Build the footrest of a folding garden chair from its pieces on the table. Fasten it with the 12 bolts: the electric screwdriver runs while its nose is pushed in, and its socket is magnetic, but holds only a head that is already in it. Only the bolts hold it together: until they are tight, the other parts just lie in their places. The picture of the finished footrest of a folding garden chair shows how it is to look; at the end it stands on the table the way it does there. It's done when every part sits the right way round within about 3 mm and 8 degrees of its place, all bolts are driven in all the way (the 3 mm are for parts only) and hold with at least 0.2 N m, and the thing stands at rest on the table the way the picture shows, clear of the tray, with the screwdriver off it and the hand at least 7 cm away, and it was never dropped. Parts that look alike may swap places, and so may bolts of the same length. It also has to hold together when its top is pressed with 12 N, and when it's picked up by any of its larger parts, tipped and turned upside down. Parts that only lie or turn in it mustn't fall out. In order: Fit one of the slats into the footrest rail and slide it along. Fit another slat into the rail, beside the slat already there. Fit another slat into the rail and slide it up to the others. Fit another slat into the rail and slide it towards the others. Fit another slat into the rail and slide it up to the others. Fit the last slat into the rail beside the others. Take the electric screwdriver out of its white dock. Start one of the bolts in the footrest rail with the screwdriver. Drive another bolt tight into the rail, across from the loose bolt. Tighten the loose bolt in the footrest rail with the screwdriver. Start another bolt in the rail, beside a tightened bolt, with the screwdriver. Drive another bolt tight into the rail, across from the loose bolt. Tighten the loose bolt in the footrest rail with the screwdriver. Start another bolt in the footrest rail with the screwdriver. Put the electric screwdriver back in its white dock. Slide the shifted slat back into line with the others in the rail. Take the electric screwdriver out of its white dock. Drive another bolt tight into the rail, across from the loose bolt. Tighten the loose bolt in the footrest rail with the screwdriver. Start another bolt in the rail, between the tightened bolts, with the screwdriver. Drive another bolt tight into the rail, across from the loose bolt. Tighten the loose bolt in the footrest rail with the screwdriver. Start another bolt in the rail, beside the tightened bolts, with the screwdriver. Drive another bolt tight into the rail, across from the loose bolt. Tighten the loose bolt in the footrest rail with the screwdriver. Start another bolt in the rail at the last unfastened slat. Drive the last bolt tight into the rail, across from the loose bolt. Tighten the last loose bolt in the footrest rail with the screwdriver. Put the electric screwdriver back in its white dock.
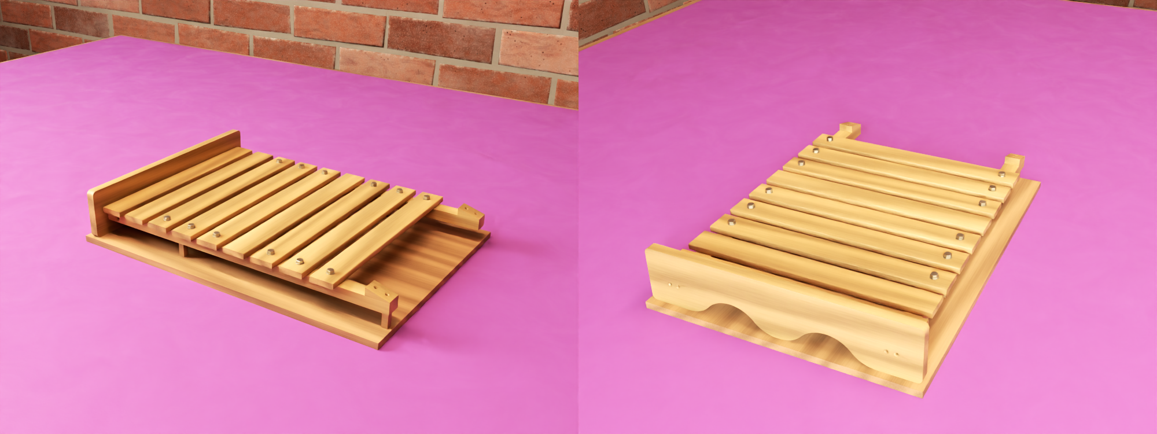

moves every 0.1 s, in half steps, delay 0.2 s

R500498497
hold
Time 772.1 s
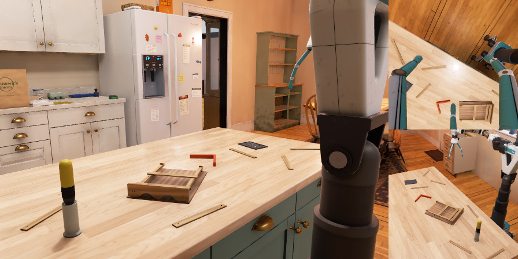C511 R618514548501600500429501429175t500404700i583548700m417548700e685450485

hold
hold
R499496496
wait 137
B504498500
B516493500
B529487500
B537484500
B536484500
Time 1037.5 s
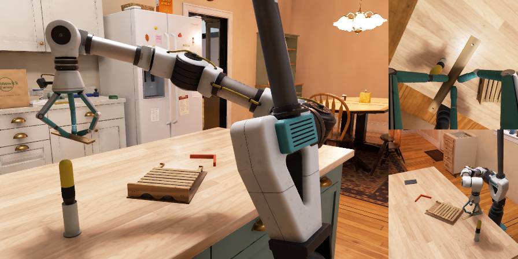C511 R415546457500600499566501575022t500481667i514509666m487509666e498497485

hold
hold
hold
R515492514 B500498500
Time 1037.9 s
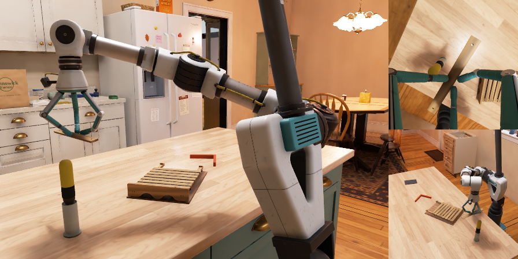C511 R414546455500600499566501575022t500481667i514509666m487509666e495498480

hold
hold
hold
hold
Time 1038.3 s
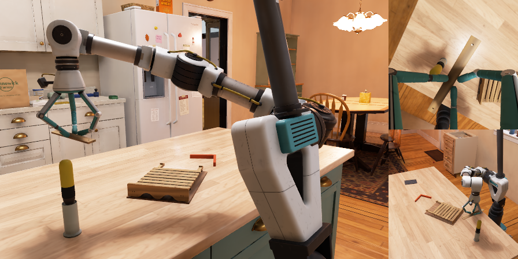C511 R415546457499600499566502575022t500481667i514509666m487509666e497497483

hold
hold
hold
hold
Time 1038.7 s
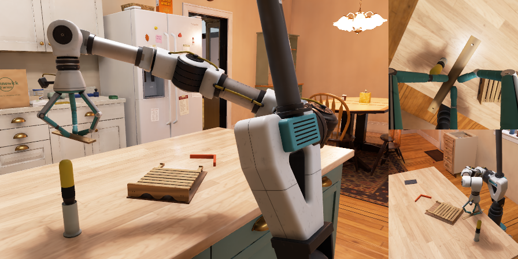C511 R412547454500600500566500575022t500481667i514509666m487509666e495498480

hold
hold
hold
hold
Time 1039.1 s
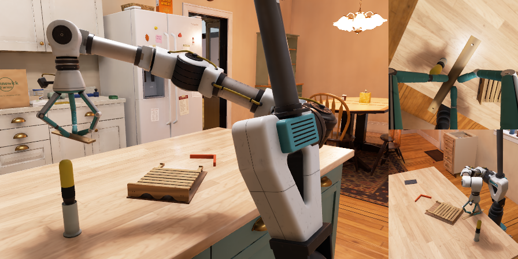C511 R415546457499600499566501575022t500481667i514509666m487509666e497497483

hold
hold
hold
hold
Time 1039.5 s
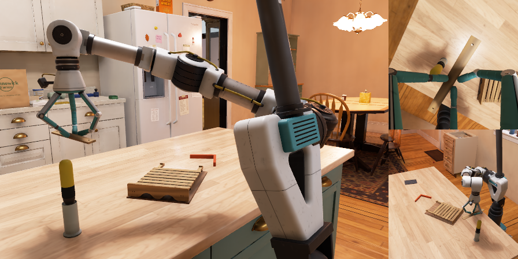C511 R413547454500600499566500575022t500481667i514509666m487509666e495498481

hold
hold
hold
hold
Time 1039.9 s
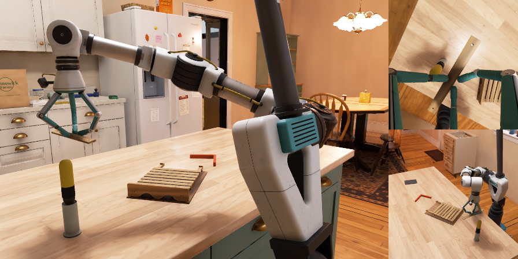C511 R415546457499600499566501575022t500481667i514509666m487509666e496497482

hold
hold
hold
hold
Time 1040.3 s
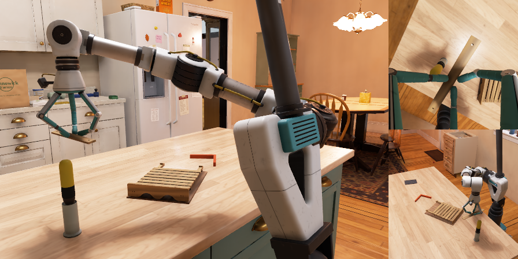C511 R413546455500600499566501575022t500481667i514509666m487509666e495498481

hold
hold
hold
hold
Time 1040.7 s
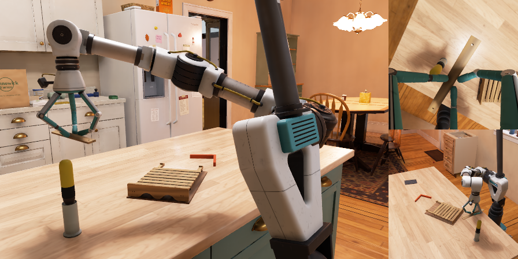C511 R414546456500600499566501575022t500481667i514509666m487509666e496497482

hold
hold
hold
R513502512
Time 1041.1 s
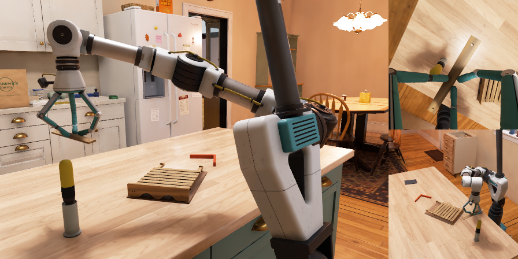C511 R413546455500600499566501575022t500481667i514509666m487509666e496498481

R525510529500496500500
R539522551500494500500
R550536573500492500500
R561542587500490500500
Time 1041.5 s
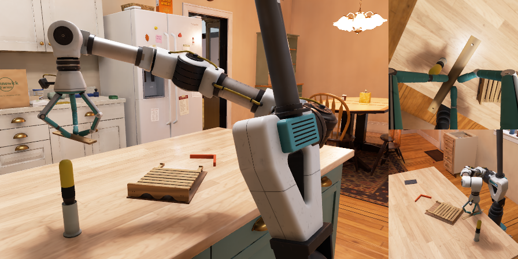C511 R416547458500600499565501576022t500481667i514509666m487509666e498497488

R567544593499488498500
R568542592499486498500
R567544590499486498500
R565544592500486500500
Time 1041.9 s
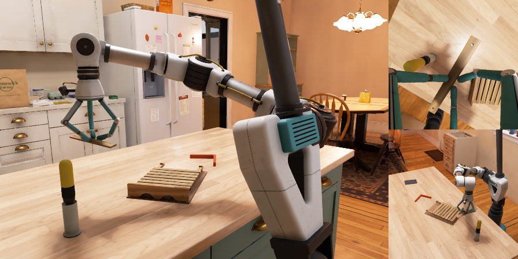C511 R424554471499600499561501579022t500481667i514509666m487509666e505499503

R565544594500486500500
R566542596500486500500
R566542596499486498500
R566542596499486498500
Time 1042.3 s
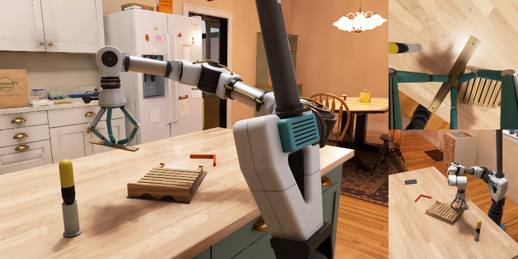C511 R436562489499600499554501584022t500481667i514509666m487509666e520505524

R565544597502486499500
R565544597502486499500e579528559
R566544596502486499500
R566544596502486499500
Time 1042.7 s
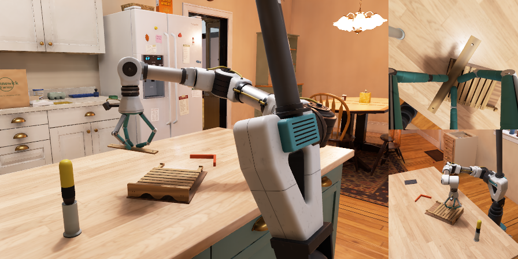C511 R447570506499600499546502589022t500481667i514509666m487509666e533510535

R566544596500486500500
R566544596500486500500
R568544595502486499500
R567542593502486499500
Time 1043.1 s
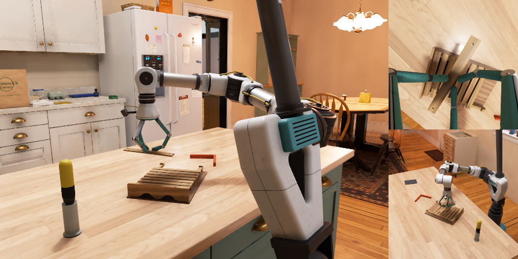C511 R458578522499600499539501592022t500481667i514509666m487509666e547515544

R565542592502486499500
R561540590500488500500e569526522
R559538587500488500500
R555536582500490500500
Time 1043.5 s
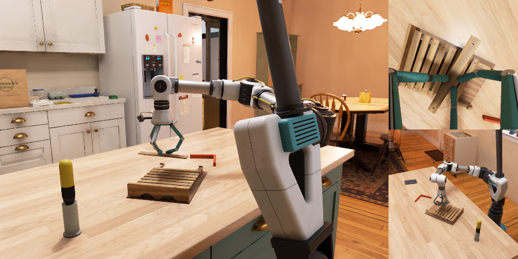C511 R468584537500600499532501595022t500481667i514509666m487509666e557519548

R551536578502492499500
R543532566502494499500
R534526552
R523516533
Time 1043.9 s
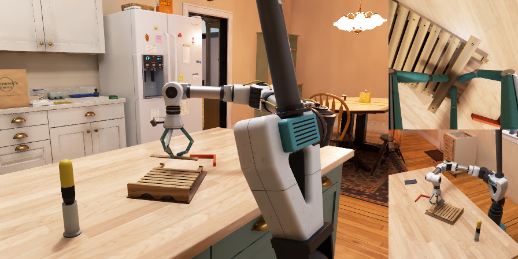C511 R478591551500600499526501597022t500481667i514509666m487509666e567523550

R510508515500498500500
hold
hold
R500496497
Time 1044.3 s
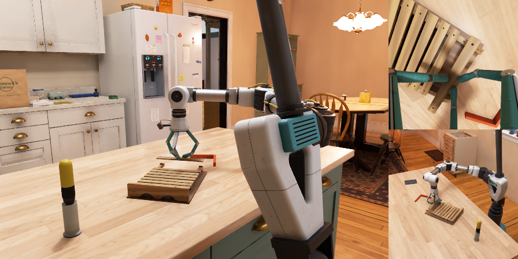C511 R482595559500600499524501597022t500481667i514509666m487509666e571525551

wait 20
R500506497
R496524495
R495536497
R495536497
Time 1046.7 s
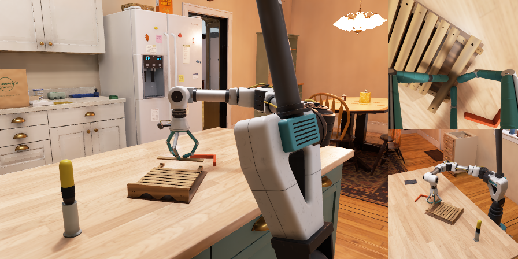C511 R482596559500600499524501597022t500481667i514509666m487509666e571526551

R496528495501502502500
R499520496
R499514496
hold
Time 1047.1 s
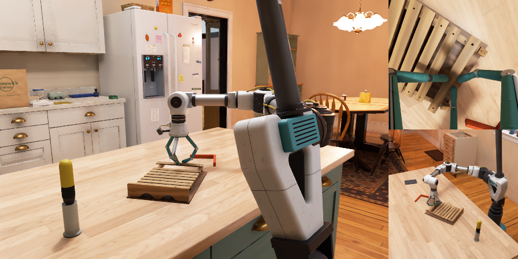C511 R481602559500600499524501597022t500481667i514509666m487509666e571528551

R500502497
hold
hold
hold
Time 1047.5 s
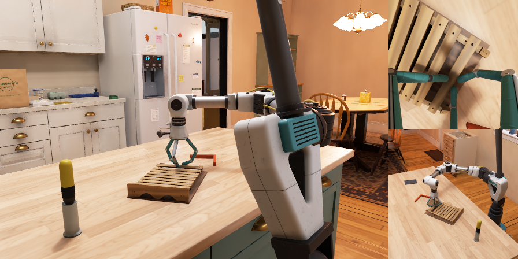C511 R481604559500600499525501597022t500481667i514509666m487509666e571529551

hold
Rt500502500i499499500m500499500
Rt500501500i500499500m500499500
Rt500499500i501500500m499500500
Rt500498500i502501500m498501500
Rt500497500i503502500m497502500
hold
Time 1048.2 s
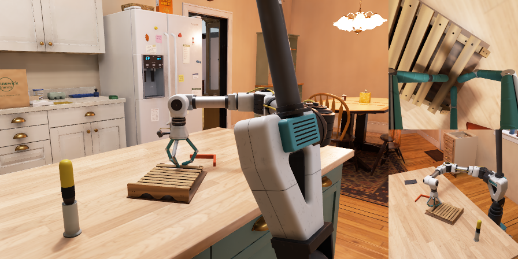C511 R481604559500600499525501597022t500481667i514509666m486509666e571529551

Ri503501500m497501500
Ri502500501m497500501
Ri502500501
hold
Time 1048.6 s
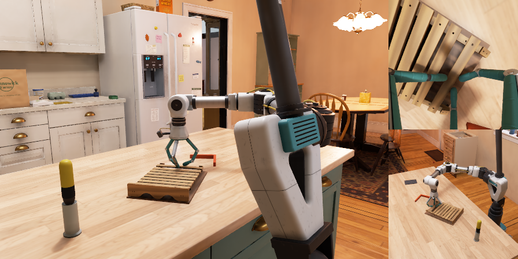C511 R481604559500600499525501597030t500478667i518511667m482511666e571529551

Rm499500501
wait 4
R500494497
R500486497
R500478497496500501500
R502476499485500505500
R501482502471500506500
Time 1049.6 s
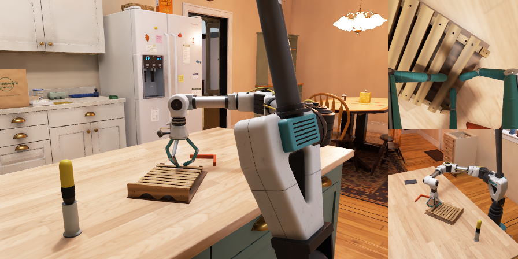C511 R481603559500600499525501597031t500478667i519511667m481511667e571528551

R503492503457500511500
R503502503445498513500
R501506504438500516500
R503508503438500516500
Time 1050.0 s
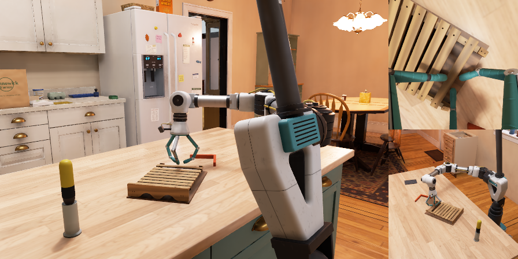C511 R481600558496598481524519595031t500478667i519511667m481511667e572533552

R501510504441500517500
R501510502449500515500
R502512499464500510500
R500512494478500505500
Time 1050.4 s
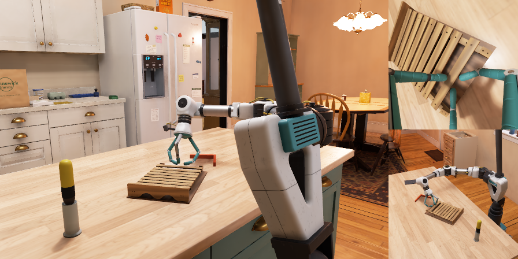C511 R481601557488587452521550584031t500478667i519511667m481511667e570540551

R501514492489500502500
R499516490e490508498
R497510484
R497504481m501500500
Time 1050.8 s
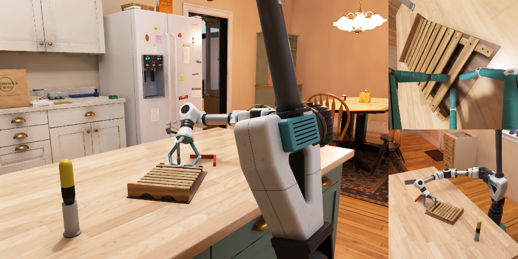C511 R481603555484576437519565574031t500478667i519511667m481511667e567546551

R497496479
R498494483t500503500i498498500m503498500
R498488489t500502499i497498499m503498499
R499482493t500505498i494497497m506497497
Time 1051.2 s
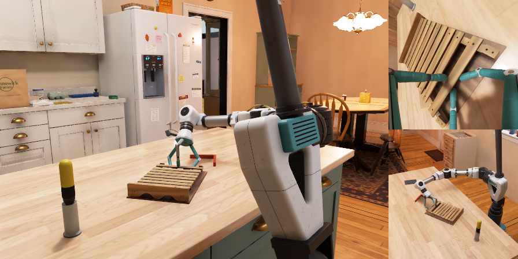C511 R480604553484576437519565574031t500478667i519511667m481511667e569546551

R500480497t500506497i492496496m507496496
R502482499t500504499i496497499m504498498
R501490502t500504499i496497499m504497499
R501496502t500504500i496498500m504498500
